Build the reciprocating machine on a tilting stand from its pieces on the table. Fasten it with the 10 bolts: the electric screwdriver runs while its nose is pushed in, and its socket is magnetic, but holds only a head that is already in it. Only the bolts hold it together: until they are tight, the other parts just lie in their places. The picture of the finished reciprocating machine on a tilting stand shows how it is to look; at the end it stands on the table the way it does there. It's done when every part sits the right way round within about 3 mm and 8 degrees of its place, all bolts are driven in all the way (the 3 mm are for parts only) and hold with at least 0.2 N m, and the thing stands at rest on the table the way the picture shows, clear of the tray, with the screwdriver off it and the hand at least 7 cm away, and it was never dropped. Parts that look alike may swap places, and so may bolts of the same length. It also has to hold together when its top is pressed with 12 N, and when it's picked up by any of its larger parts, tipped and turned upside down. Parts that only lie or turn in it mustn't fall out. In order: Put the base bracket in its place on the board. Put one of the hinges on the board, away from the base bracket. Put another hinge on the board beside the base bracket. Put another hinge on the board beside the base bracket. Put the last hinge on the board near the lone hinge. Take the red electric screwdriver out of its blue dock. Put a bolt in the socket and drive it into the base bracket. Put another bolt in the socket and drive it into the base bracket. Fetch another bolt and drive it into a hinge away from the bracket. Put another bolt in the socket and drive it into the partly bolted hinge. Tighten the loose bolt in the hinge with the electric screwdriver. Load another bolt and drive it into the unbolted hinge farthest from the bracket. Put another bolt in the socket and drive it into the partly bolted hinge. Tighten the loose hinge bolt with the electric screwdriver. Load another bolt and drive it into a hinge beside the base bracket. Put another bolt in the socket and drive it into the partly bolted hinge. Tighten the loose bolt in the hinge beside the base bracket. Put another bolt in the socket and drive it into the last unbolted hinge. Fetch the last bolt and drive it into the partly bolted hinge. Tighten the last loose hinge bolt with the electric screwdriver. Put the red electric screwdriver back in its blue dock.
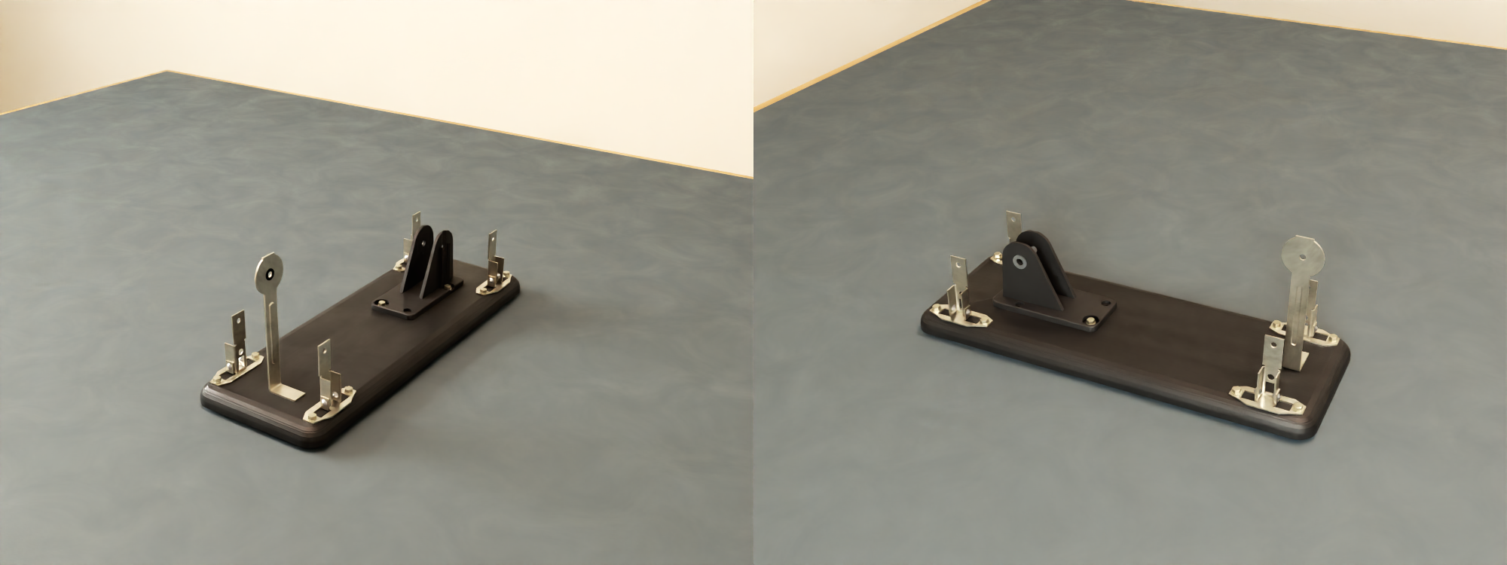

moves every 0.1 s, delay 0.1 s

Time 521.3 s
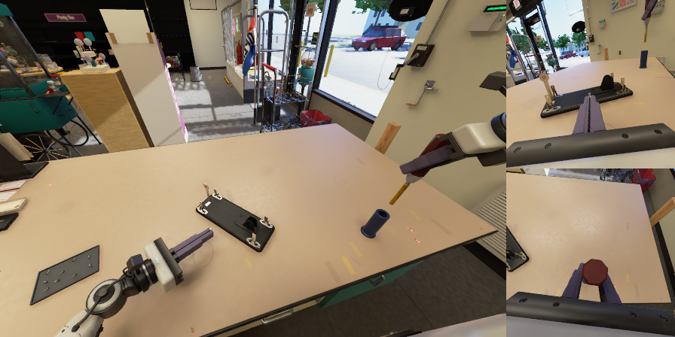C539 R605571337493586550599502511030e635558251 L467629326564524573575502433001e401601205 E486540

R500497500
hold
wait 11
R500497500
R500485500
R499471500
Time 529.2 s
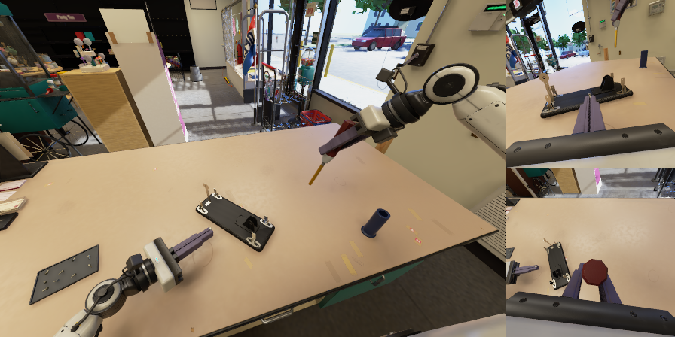C539 R553573358452579539586532541030e627551279 L467628326564524573575502433001e401601205 E486540

R469511497498494503500e494496511
R472510496498495503500e494496511
R474509496498495502500e494494510
R477509496498495502500e494494509
R480507496498495502500e495494507
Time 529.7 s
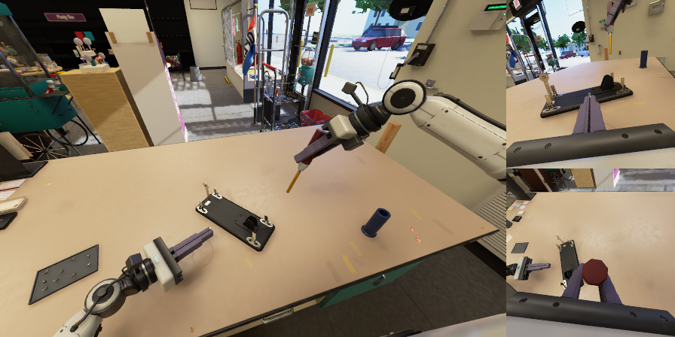C539 R537578357445578530579537548030e623549286 L467628326564524573575502433001e400600205 E486540

R483507495498496502500e496495507
R486506496498497501500e497495506 Le500501500
R488505497499498501500e497496504
R490504497499498501500
R492503497499498501500e498497503
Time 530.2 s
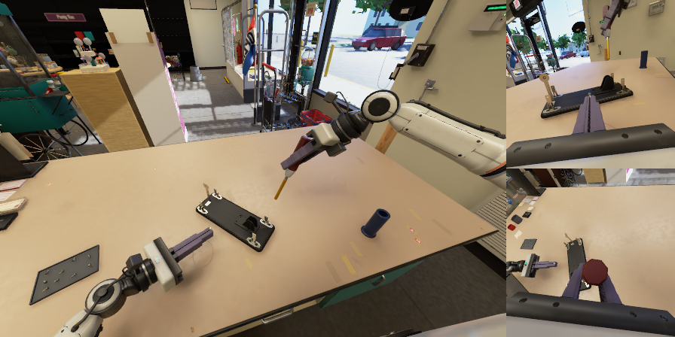C539 R527584354441578522574541553030e620547290 L467628326564524573575502433001e401601205 E486540

R495502498
R498500499
R499500499500499500500
hold
hold
